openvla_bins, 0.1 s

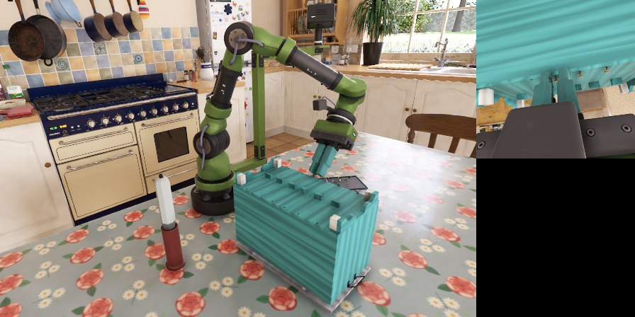R 195 28 692, -43 90 -10, 67 24 -70, 10. Camera 500, -5 -92 -39

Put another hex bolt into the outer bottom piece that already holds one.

133 115 130 121 132 124 27
